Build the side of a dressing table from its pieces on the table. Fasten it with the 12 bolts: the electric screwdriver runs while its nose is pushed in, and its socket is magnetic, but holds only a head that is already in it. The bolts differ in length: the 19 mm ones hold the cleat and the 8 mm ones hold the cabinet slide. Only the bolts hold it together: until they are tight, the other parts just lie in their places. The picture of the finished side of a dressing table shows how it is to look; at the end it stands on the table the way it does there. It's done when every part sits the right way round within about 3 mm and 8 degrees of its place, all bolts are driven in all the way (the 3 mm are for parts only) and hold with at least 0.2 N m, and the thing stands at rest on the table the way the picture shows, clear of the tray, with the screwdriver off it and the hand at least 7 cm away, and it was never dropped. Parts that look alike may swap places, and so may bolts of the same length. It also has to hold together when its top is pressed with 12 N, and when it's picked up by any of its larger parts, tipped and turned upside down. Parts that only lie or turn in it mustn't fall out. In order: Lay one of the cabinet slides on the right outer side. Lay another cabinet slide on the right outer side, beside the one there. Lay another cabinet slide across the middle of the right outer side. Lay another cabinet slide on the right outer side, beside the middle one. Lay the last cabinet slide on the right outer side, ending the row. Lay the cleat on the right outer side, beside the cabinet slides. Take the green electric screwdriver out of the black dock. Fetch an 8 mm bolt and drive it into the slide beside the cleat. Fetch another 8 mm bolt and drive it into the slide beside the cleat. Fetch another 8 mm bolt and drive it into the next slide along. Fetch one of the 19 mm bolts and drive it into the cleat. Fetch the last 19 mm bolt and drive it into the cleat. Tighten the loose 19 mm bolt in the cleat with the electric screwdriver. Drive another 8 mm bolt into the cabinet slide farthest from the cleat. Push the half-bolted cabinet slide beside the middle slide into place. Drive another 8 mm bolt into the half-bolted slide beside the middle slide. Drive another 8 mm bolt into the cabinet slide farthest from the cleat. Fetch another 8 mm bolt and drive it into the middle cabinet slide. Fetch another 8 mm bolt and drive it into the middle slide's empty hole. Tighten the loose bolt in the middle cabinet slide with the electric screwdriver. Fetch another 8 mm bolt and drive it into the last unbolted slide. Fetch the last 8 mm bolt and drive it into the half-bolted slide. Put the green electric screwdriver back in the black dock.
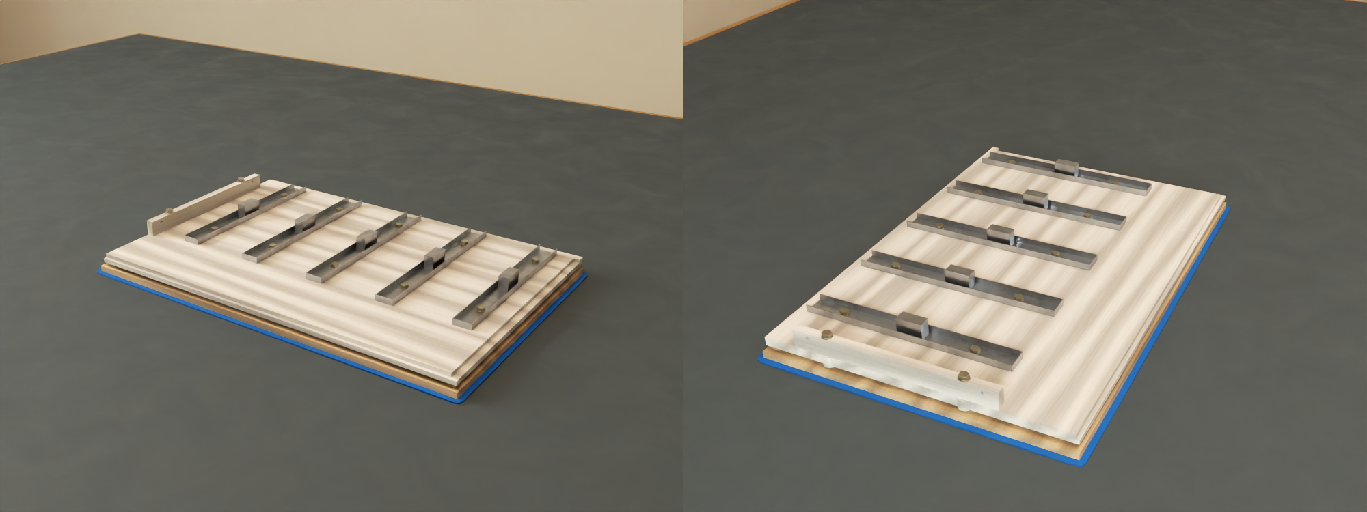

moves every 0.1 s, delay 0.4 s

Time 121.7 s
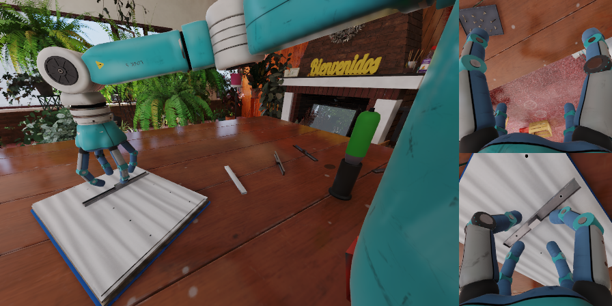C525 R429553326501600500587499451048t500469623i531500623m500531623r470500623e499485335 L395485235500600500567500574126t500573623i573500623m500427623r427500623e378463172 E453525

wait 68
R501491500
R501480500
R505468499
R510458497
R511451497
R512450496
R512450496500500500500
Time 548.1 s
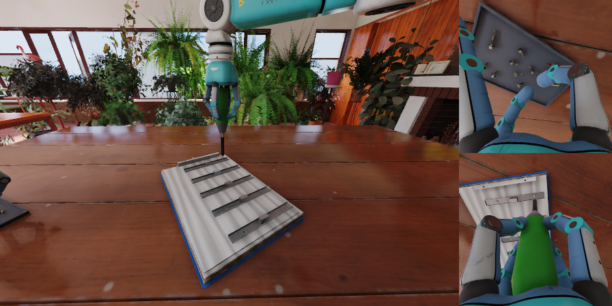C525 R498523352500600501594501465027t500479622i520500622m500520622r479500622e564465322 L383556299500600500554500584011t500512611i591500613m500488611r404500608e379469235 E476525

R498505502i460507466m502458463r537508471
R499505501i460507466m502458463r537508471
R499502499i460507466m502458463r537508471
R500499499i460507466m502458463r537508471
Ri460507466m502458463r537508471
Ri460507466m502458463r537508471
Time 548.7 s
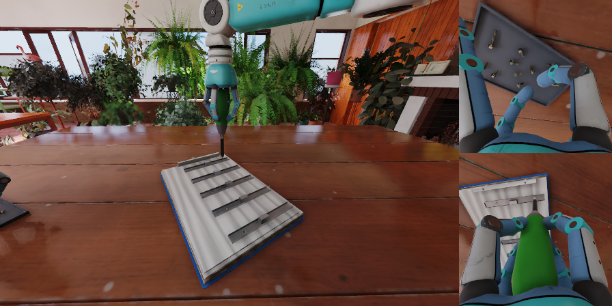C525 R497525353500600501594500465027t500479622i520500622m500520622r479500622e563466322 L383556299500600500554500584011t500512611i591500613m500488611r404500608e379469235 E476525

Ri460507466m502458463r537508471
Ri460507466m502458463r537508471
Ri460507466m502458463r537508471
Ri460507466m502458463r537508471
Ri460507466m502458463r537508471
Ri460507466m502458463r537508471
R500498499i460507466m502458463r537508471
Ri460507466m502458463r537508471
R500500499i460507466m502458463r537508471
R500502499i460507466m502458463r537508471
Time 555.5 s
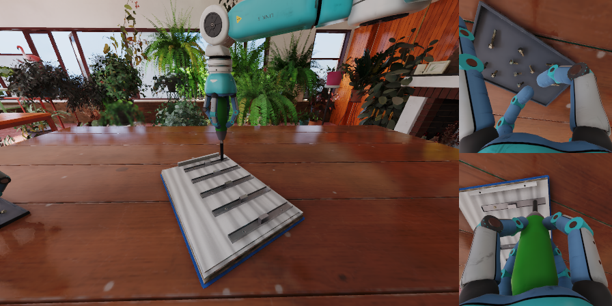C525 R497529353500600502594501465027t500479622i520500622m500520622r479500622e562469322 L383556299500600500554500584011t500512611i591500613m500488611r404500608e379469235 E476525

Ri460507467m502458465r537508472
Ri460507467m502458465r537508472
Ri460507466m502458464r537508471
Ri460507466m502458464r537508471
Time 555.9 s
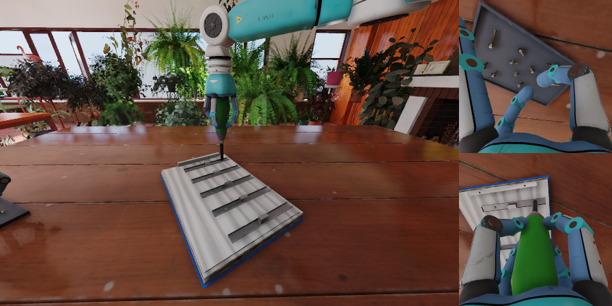C525 R497529353500600502594501465027t500479622i520500622m500520622r479500622e562469322 L383556299500600500554500584011t500512611i591500613m500488611r404500608e379469235 E476525

Ri460507466m502458465r537508471
Ri460507467m502458465r537508472
Ri460507467m502458465r537508472
Ri460507466m502458464r537508471
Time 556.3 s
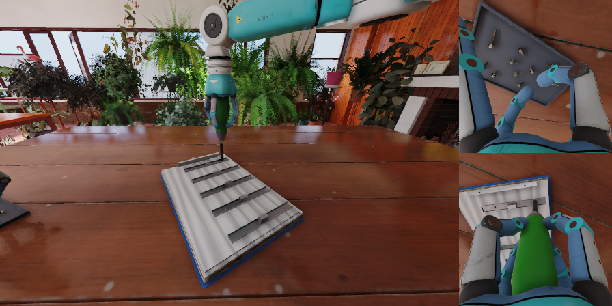C525 R497529353500600502594501465027t500479622i520500622m500520622r479500622e562469322 L383556299500600500554500584011t500512611i591500613m500488611r404500608e379469235 E476525

Ri460507466m502458464r537508471
Ri460507467m502458465r537508472
Ri460507467m502458465r537508472
Ri460507466m502458464r537508471
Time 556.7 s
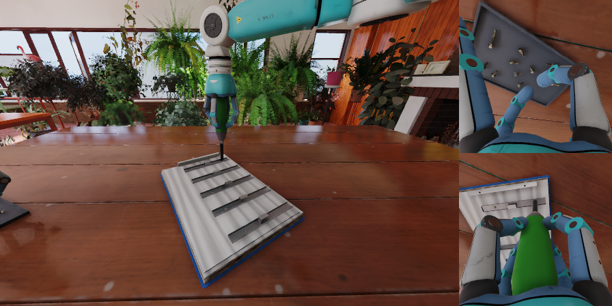C525 R497529353500600502594501465027t500479622i520500622m500520622r479500622e562469322 L383556299500600500554500584011t500512611i591500613m500488611r404500608e379469235 E476525

Ri460507466m502458464r537508471
Ri460507467m502458465r537508472
Ri460507467m502458465r537508472
Ri460507466m502458464r537508471
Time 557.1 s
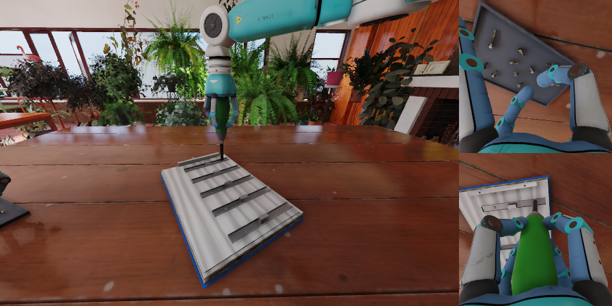C525 R497529353500600502594501465027t500479622i520500622m500520622r479500622e562469322 L383556299500600500554500584011t500512611i591500613m500488611r404500608e379469235 E476525

Ri460507466m502458464r537508471
Ri460507467m502458465r537508472
Ri460507467m502458465r537508472
Ri460507466m502458464r537508471
Ri460507466m502458464r537508471
R501502499i460507467m502458465r537508472 L500499500500498500500
R501498499i460507467m502458465r537508472 L500499500500491500500
R501494499i460507466m502458464r537508471 L499499501500484500500
R501491499i460507467m502458464r537508472 L498498502500476500500
R500483499i460507466m502457462r537508471 L498498503500470500500
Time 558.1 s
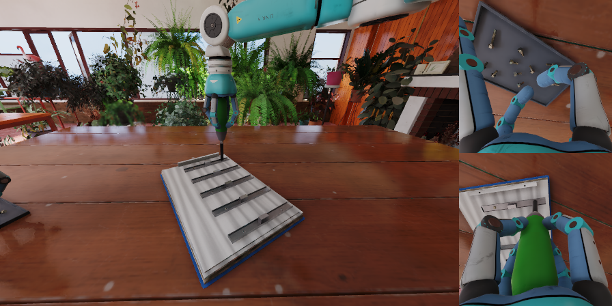C525 R497529353500600502594501465027t500479622i520500622m500520622r479500622e562469322 L383556299500600500553500585011t500512611i591500613m500488611r404500608e379469235 E476525

R500471499i460507466m502458463r537508471 L498497502500467500500
R498464495i460507466m502458464r537508471 L497498502500466501500
R494462486i460507466m502458464r537508471 L497499503500466501500
R489464476i460507466m502458464r537508471 L498499503501466500500
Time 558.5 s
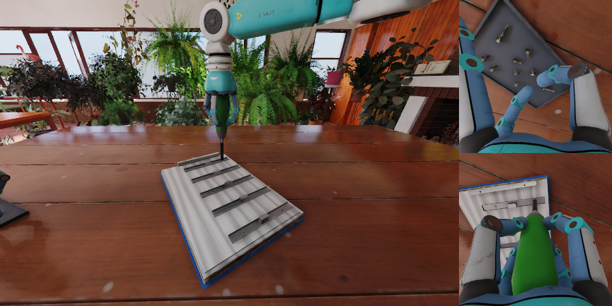C525 R497527353500600501594500465027t500479622i520500622m500520622r479500622e562468322 L382556300500600500526500596011t500512611i591500613m500488611r404500608e380469235 E476525

R484467466i460507466m502458463r537508471 L498498503501466500500
R480472460i460507466m502458463r537507471 L497498503500466500500e505497506
R479475458i460507466m502458463r537507471 L497499503500466500500
R479475459i460507466m502458463r537507471 L497498503500466500500
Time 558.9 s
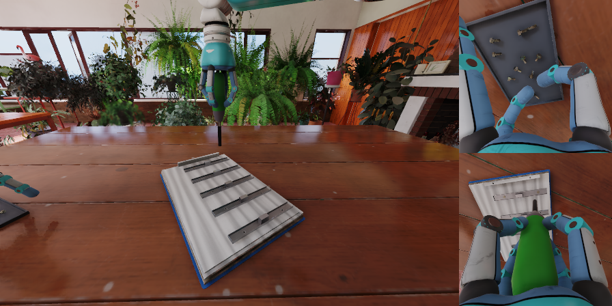C525 R495513349500600501594501465027t500479622i520500622m500520622r479500622e562461321 L381556302500600500475500597011t500512611i591500613m500488611r404500608e381469237 E476525

R478472457i460507466m502458463r537507471 L497497502500466500500
R478474457i460507466m502458463r537507471 L498498502500466500500
R479475458i460507466m502458463r537507471 L498499503500466500500
R480476460i460507466m502458463r537507471 L498499503500468500500
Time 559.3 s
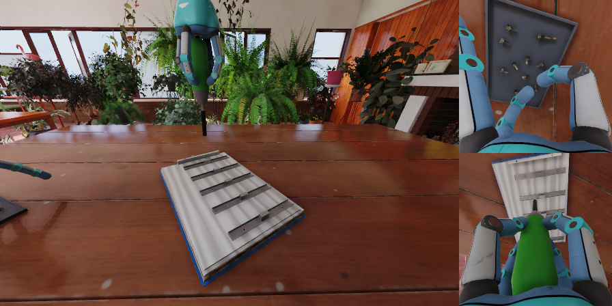C526 R482500334500600501594501465027t500479622i520500622m500520622r479500622e554454321 L375555306500600500430500572011t500512611i591500613m500488611r404500608e378467241 E476525

R483478464i460507466m502458463r537507471 L498498502500471501500
R486481470i460507466m502458463r537507471 L499498501500476501500
R490486478i460507466m502458463r537507471 L499498501500482500500
R493490485i460507466m502458463r537507471 L499499501500488500500
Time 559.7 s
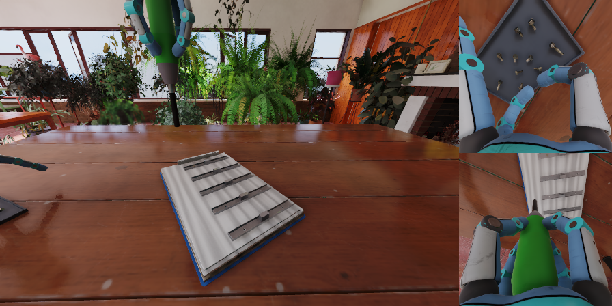C526 R472490316500600502594501465027t500479622i520500622m500520622r479500622e545447317 L374555307500600500404500527011t500512611i591500613m500488611r404500608e380467243 E476525

R497494493i460507466m502458463r537507471
Ri460507466m502458463r537507471 L501499499500499500500
Ri460507466m502458463r537507471
Ri460507466m502458463r537507471 L500498499
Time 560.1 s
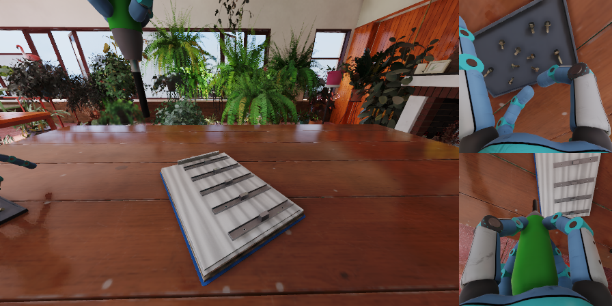C526 R466483305500600502594500465027t500479622i520500622m500520622r479500622e538442313 L373554309500600500400500494011t500512611i591500613m500488611r404500608e381467244 E476525

Ri460507466m502458463r537507471
Ri460507466m502458463r537507471
Ri460507466m502458463r537507471
Ri460507466m502458463r537507471
Ri460507466m502458463r537507471
Ri460507466m502458463r537507471
Ri460507466m502458463r537507471
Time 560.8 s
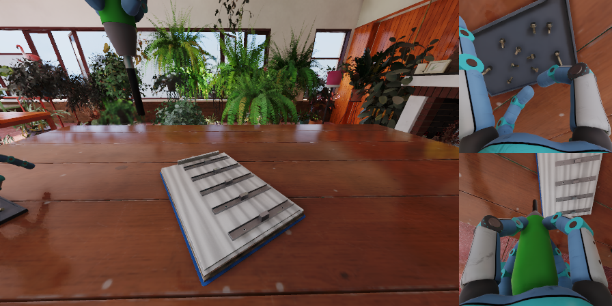C526 R466482304500600501594501465027t500479622i520500622m500520622r479500622e537441312 L373555308500600500400500492011t500512611i591500613m500488611r404500608e381467245 E476525

Ri460507466m502458463r537507471
Ri460507466m502458463r537507471
Ri460507466m502458463r537507471
Ri460507466m502458463r537507471
Ri460507466m502458463r537507471
Ri460507466m502458463r537507471
Ri460507466m502458463r537507471
Ri460507466m502458463r537507471
Ri460507466m502458463r537507471
Ri460507466m502458463r537507471
Ri460507466m502458463r537507471
Ri460507466m502458463r537507471
Ri460507466m502458463r537507471
Ri460507466m502458463r537507471
Ri460507466m502458463r537507471
Ri460507466m502458463r537507471
Ri460507466m502458463r537507471
Ri460507466m502458463r537507471
Ri460507466m502458463r537507471
Ri460507466m502458463r537507471
Ri460507466m502458463r537507471
Ri460507466m502458463r537507471
Ri460507466m502458463r537507471
Ri460507466m502458463r537507471
Ri460507466m502458463r537507471
Ri460507466m502458463r537507471
Ri460507466m502458463r537507471
Ri460507466m502458463r537507471
Ri460507466m502458463r537507471
Ri460507466m502458463r537507471
Ri460507466m502458463r537507471
Ri460507466m502458463r537507471
Ri460507466m502458463r537507471
Rt500529480i460507466m502458463r537507471
Ri460507466m502458463r537507471
Ri460507466m502458463r537507471
Ri460507466m502458463r537507471
Ri460507466m502458463r537507471
Ri460507466m502458463r537507471
Ri460507466m502458463r537507471
Ri460507466m502458463r537507471
Ri460507466m502458463r537507471
Ri460507466m502458463r537507471
Ri460507466m502458463r537507471 L500502498
Ri460507466m502458463r537507471 L500508496
Ri460507466m502458463r537507471 L500512496
Ri460507466m502458463r537507471 L500511497
Ri460507466m502458463r537507471 L501510498
Ri460507466m502458463r537507471 L501509498
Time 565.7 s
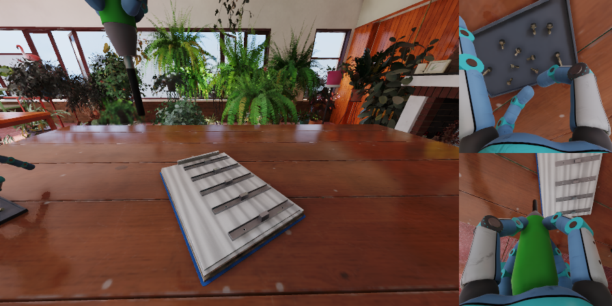C526 R466482304500600501594501465027t500479622i520500622m500520622r479500622e537441312 L373556308500600500400500492011t500512611i591500613m500488611r404500608e381467245 E476525

Ri460507466m502458463r537507471 L500505499
Ri460507466m502458463r537507471 L500501499
Ri460507466m502458463r537507471
Ri460507466m502458463r537507471 Lm500500501
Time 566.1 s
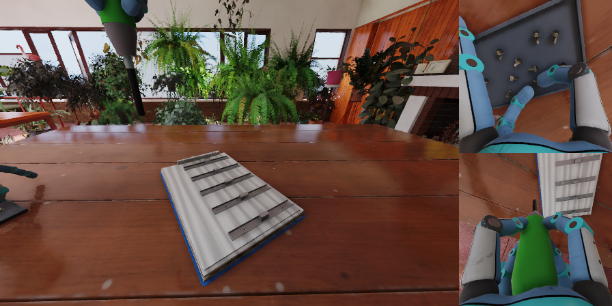C526 R466482304500600501594501465027t500479622i520500622m500520622r479500622e537441312 L373561307500600499400500492011t500512611i591500613m500488611r404500608e381470245 E476525

Ri460507466m502458463r537507471
Ri460507466m502458463r537507471
Ri460507466m502458463r537507471
Ri460507466m502458463r537507471 Lt500501501
Ri460507466m502458463r537507471
Ri460507466m502458463r537507471 L500500499
Ri460507466m502458463r537507471 L500501499
Ri460507466m502458463r537507471 Lm500499501
Ri460507466m502458463r537507471
Ri460507466m502458463r537507471
Ri460507466m502458463r537507471
Ri460507466m502458463r537507471 Lm500499502
Ri460507466m502458463r537507471
Ri460507466m502458463r537507471 Lt500500501i505500495m500500501
Ri460506466m502458463r537507471 Lt500496501m500504501
Ri460506466m502458463r537507471 Lm500505500
Ri460506466m502458463r537507471 Lt500495500m500505500
Ri460506466m502458463r537507471 Lt500495500m500505500
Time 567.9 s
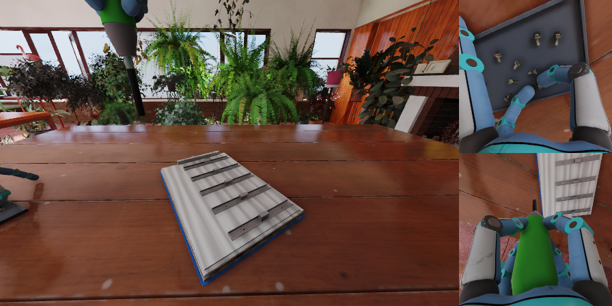C526 R466482304500600501594501465027t500479622i520500622m500520622r479500622e537441312 L373562307500600500400500492010t500512611i591500613m500489611r404500608e381472245 E476525

Ri460506466m502458463r537507471 Lt500496501m500504501
Ri460506466m502458463r537507471 Lt500500499i504500497m500502498r501500501
Ri460506466m502458463r537507471 Lt500498497i501500499m500505496r502500502
Ri460506466m502458463r537507471 Li499500501r504500503
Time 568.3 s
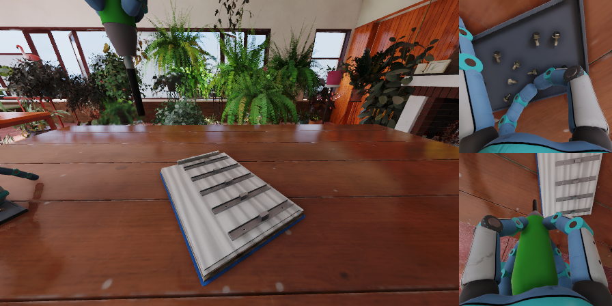C526 R466483304500600501594501465027t500479622i520500622m500520622r479500622e537441312 L373562307500600500400500492000t500506611i592500612m500494610r404500608e381472245 E476525

Ri460506466m502458463r537507471 Lt500496498i496500503m500505497r505500504
Ri460506466m502458463r537507471 Li495500504m500506497r505500504
Ri460506466m502458463r538507471 L500498499t500495498m500507496r504500503
Ri460506466m502458463r538507471 L500495499t500495497i496500503m500508495r505500503
